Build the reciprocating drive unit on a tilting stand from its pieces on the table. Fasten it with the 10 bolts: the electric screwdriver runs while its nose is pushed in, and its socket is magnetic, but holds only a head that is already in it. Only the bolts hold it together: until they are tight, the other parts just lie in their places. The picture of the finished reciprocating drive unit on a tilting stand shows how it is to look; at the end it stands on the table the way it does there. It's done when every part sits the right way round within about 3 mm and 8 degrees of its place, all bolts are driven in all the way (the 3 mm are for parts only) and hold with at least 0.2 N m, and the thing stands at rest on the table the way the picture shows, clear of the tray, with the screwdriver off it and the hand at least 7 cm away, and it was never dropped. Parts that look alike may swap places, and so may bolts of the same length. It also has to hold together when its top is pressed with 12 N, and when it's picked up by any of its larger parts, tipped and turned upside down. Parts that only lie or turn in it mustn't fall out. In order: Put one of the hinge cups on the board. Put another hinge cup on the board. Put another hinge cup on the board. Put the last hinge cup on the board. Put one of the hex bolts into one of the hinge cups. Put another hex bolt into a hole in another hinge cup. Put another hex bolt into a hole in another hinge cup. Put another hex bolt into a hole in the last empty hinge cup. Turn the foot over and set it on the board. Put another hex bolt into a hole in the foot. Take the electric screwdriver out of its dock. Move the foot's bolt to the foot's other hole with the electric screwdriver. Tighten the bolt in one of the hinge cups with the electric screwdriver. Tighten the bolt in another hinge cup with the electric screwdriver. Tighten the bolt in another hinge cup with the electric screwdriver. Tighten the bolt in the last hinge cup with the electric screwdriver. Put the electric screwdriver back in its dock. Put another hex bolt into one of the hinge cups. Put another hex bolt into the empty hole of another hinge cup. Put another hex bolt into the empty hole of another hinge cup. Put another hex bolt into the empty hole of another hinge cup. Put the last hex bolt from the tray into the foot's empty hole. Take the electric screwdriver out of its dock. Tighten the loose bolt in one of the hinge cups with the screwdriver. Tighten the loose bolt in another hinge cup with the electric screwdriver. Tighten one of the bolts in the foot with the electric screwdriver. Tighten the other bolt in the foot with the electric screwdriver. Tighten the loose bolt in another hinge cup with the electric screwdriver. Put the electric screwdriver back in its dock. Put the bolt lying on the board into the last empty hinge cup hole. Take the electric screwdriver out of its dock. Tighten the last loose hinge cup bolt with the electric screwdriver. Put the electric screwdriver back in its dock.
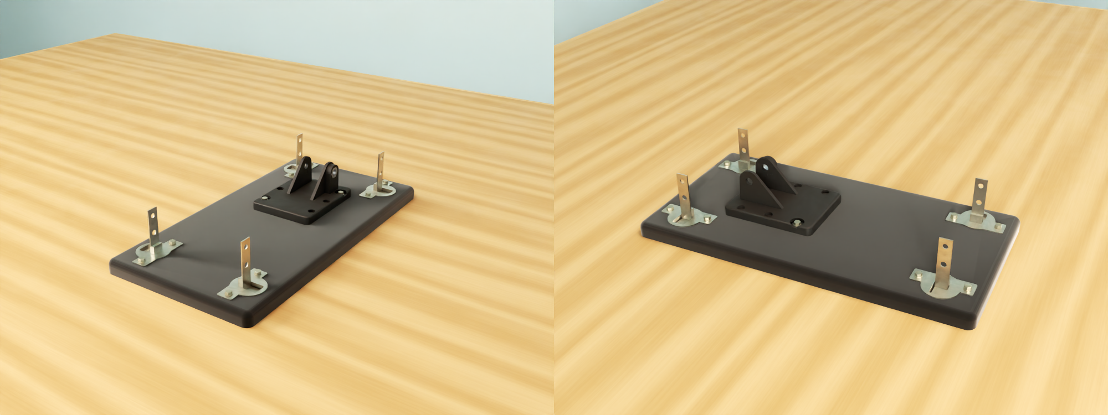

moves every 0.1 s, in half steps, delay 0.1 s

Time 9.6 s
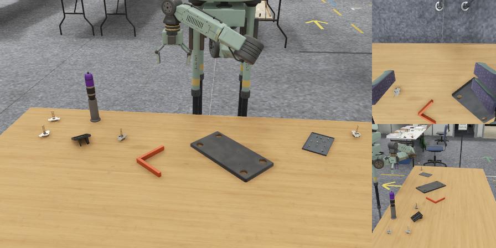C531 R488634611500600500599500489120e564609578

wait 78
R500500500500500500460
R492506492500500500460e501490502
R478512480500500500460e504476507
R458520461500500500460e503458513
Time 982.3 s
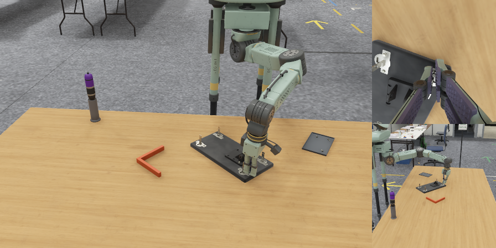C531 R558688489499599513447511416004e603617559

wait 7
R500502500
R500504502
R498506501
hold
R498508500
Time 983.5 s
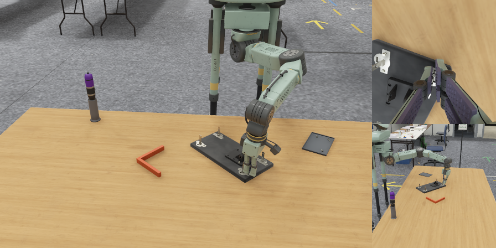C531 R558688489499599513447510416004e603617559

R498510500
R500500500
R500498500
hold
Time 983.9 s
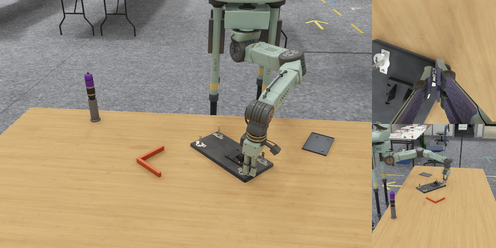C531 R558688489499599513446511416004e603617559

hold
hold
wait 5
R500498502
R500494502
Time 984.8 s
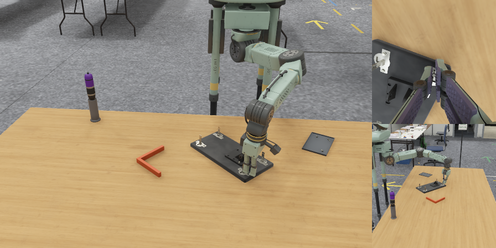C531 R558688490499599513446511416004e603617559

R500488500
R500484500
R500484500
R502488500
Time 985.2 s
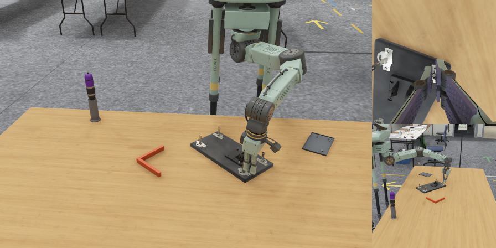C531 R558685490499599513446511416004e604616559

hold
hold
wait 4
R500498500
hold
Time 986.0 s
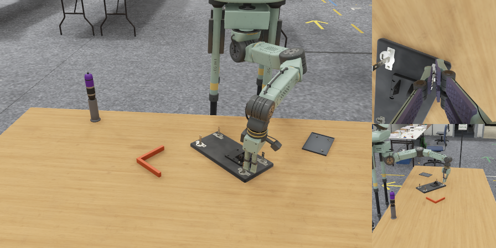C531 R558684490499599513446511416004e604616559

hold
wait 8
R500502498
R501504496
R500508498
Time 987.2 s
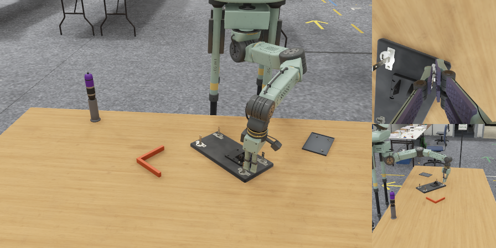C531 R558685489499599513447511416004e603616559

R502510500
R501512502500500502500
R500510502
R498508500
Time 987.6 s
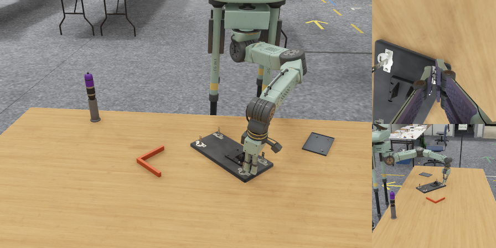C531 R558687489498599513446510416004e604617559

R498506500
hold
R500504500
hold
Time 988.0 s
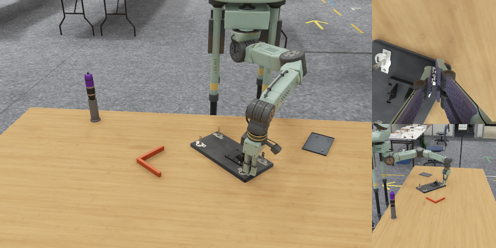C531 R558688489498599513446510416004e604618559

R500504500
hold
R500504498
hold
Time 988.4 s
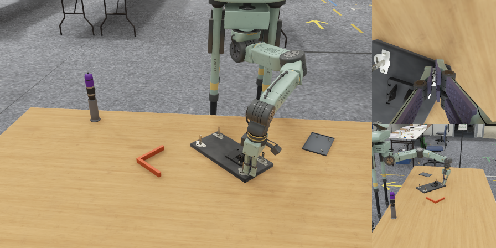C531 R558688489498599513446510416004e604618559

hold
R500500500
R500498500
hold
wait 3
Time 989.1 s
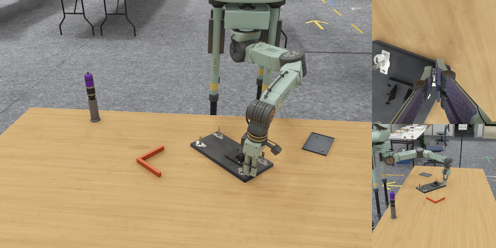C531 R558688489498599513446510416004e604618559

R500498500
hold
R500502500
hold
hold
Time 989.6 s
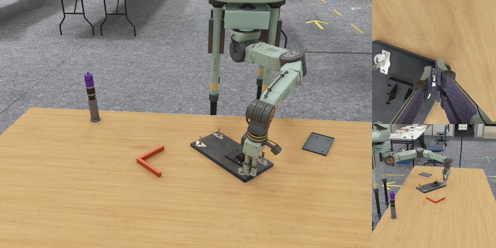C531 R558688489498599513446510416004e604618559

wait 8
R500500502
hold
R500500502
R497500503
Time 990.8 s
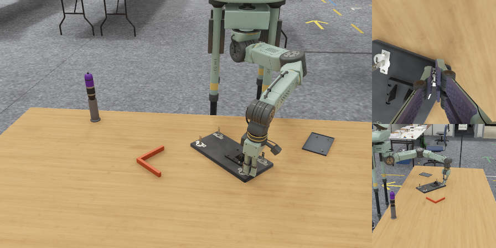C531 R558688489498599513446510416004e604618559

hold
R500500502
R502500500
R504500501
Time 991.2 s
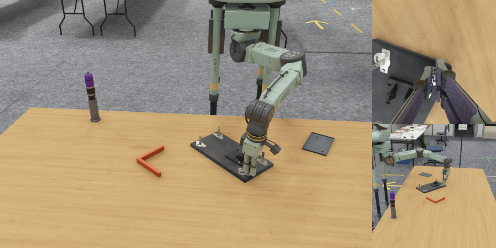C531 R558688490498599513446510416004e605618559

hold
R502500499
hold
R500500498
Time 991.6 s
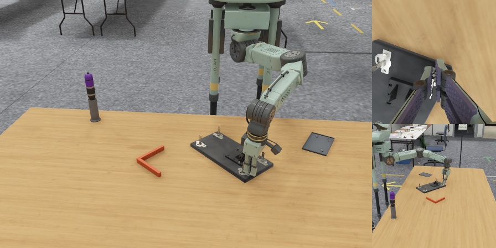C531 R558688490498599513446510416004e605618560

R499500498
hold
hold
R498500501
hold
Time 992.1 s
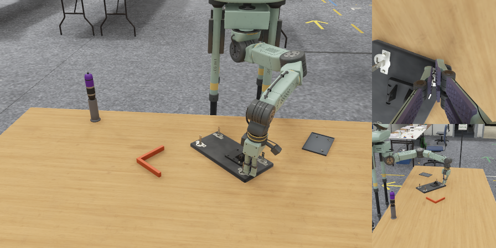C531 R558688490498599513446510416004e604618559

hold
hold
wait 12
R500500502
R499500504
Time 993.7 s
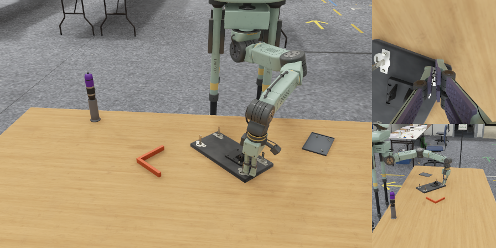C531 R558688490498599513446510416004e604618559

R499500504
hold
R502500500
hold
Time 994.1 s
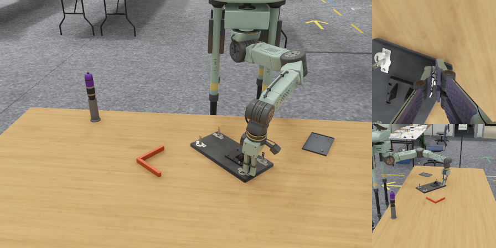C531 R558688490498599513446510416004e605618560

R504502499
hold
R502500499500500498500
R503500497
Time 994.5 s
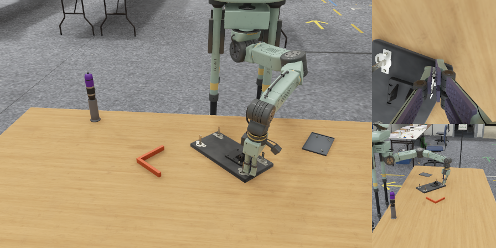C531 R558688490498599513446510416004e605618560

hold
R501500496
hold
R499500498
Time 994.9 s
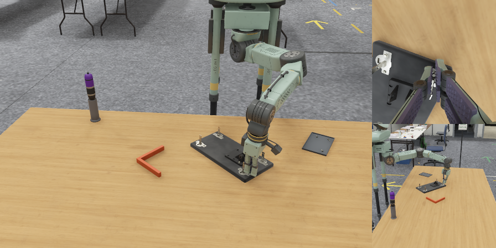C531 R559688489499599513446511416004e604618559

R499500498
R497500497
hold
R496500499
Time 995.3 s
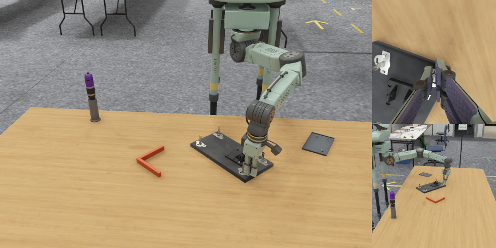C531 R558688489499599513446511416004e603619559

hold
R498500501
R499500504
hold
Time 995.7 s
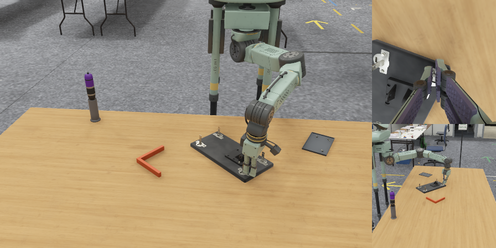C531 R558688489499599513446511416004e603619559

R500500502
R500500502
R500502502
R504502501
